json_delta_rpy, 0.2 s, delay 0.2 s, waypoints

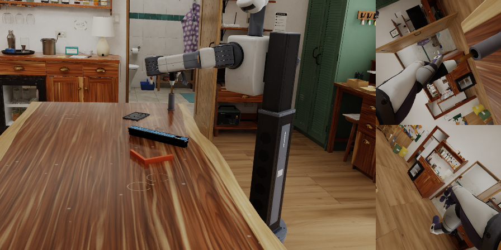R 562 -381 303, 47 -14 -87, 88 4 47, 26, tips 16 19 106, 17 76 107, 6 44 74, -10 40 66, -21 39 60. L 672 -14 217, 91 26 -33, -25 97 7, 0, tips 66 -96 78, 22 -60 97, 5 -54 91, -12 -50 85, -30 -51 79. Base. Camera -992 1633 574, 64 -72 -28, -74 -67 5

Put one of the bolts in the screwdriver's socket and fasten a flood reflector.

{"right": {"position": {"x": -1.4, "y": -0.6, "z": -0.4}, "grip": 0.28, "thumb": {"thumb_x": 0.1, "thumb_y": 0.6, "thumb_z": 0.0}, "middle": {"middle_x": 0.0, "middle_y": 0.2, "middle_z": -0.5}, "ring": {"ring_x": 0.0, "ring_y": 0.9, "ring_z": 0.1}, "little": {"little_x": 0.1, "little_y": 0.0, "little_z": 0.0}}, "left": {"position": {"x": 0.0, "y": 0.0, "z": 64.0}, "rotation": {"roll": -0.2, "pitch": 0.1, "yaw": 0.0}, "thumb": {"thumb_x": -1.3, "thumb_y": 0.5, "thumb_z": 1.8}, "index": {"index_x": -0.2, "index_y": 2.3, "index_z": -2.9}, "middle": {"middle_x": 0.1, "middle_y": 1.8, "middle_z": -3.9}, "ring": {"ring_x": 0.0, "ring_y": 0.8, "ring_z": -1.9}, "little": {"little_x": 1.0, "little_y": 0.9, "little_z": -1.0}}, "base": {"forward": 0.7, "left": -0.5, "turn_left": 0.0}}
